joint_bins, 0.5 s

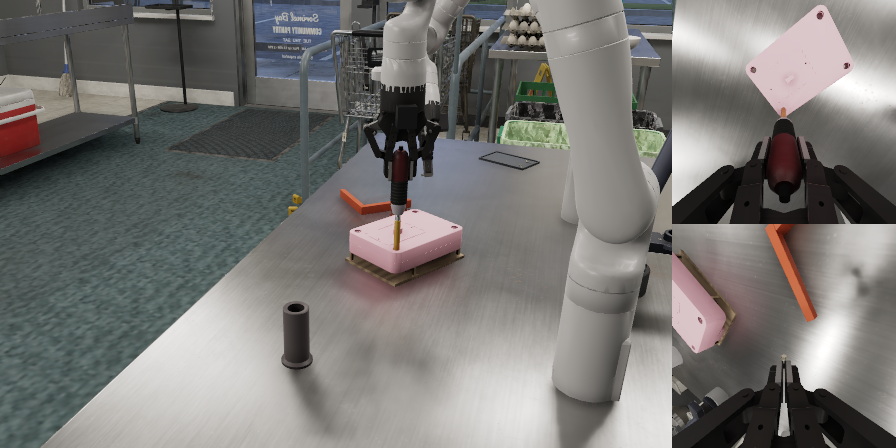R joints -16 35 -8 109 -23 55 38, 418 -278 105, -20 43 -88, 17 -87 -46, 1. L joints 9 19 -29 102 9 61 26, 395 116 227, 0 -3 -100, -92 -38 1, 29. Camera 152 1186 579, 29 -87 -39, -95 -32 0

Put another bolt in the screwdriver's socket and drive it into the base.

133 135 93 127 123 119 202 0 128 129 128 129 128 126 128 0
